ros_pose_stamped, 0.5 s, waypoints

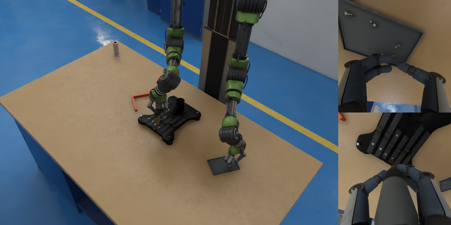R 483 36 168, -6 3 -100, -63 77 6, 19, tips 0 -23 144, 12 13 146, -12 13 147. L 385 482 20, 15 13 -98, -95 30 -11, 8, tips 0 13 129, 12 -12 131, -12 -12 131. Base. Camera 1298 857 1330, -52 -48 -71, -69 72 2
right_pose: {position: {x: 0.4834, y: 0.0358, z: 0.1679}, orientation: {x: 0.338, y: -0.941, z: -0.022, w: 0.023}}
right_gripper: {position: 0.0191}
right_thumb: {thumb_x: 0.0000, thumb_y: -0.0229, thumb_z: 0.1443}
right_index: {index_x: 0.0115, index_y: 0.0132, index_z: 0.1458}
right_middle: {middle_x: -0.0115, middle_y: 0.0135, middle_z: 0.1466}
left_pose: {position: {x: 0.3848, y: 0.4822, z: 0.0202}, orientation: {x: -0.592, y: 0.800, z: 0.008, w: 0.101}}
left_gripper: {position: 0.0084}
left_thumb: {thumb_x: 0.0000, thumb_y: 0.0133, thumb_z: 0.1292}
left_index: {index_x: 0.0115, index_y: -0.0123, index_z: 0.1306}
left_middle: {middle_x: -0.0115, middle_y: -0.0121, middle_z: 0.1305}
base: {forward: 0.0000, left: 0.0000, turn_left: 0.000}

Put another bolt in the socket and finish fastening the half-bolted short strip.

right_pose: {position: {x: 0.4885, y: 0.0396, z: 0.1850}, orientation: {x: 0.338, y: -0.941, z: -0.023, w: 0.024}}
right_gripper: {position: 0.0040}
right_thumb: {thumb_x: 0.0000, thumb_y: 0.0000, thumb_z: 0.1353}
right_index: {index_x: 0.0115, index_y: -0.0038, index_z: 0.1378}
right_middle: {middle_x: -0.0115, middle_y: -0.0075, middle_z: 0.1367}
left_pose: {position: {x: 0.3845, y: 0.4823, z: 0.0199}, orientation: {x: -0.592, y: 0.800, z: 0.008, w: 0.101}}
left_gripper: {position: 0.0085}
left_thumb: {thumb_x: 0.0000, thumb_y: 0.0134, thumb_z: 0.1292}
left_index: {index_x: 0.0115, index_y: -0.0121, index_z: 0.1305}
left_middle: {middle_x: -0.0115, middle_y: -0.0123, middle_z: 0.1303}
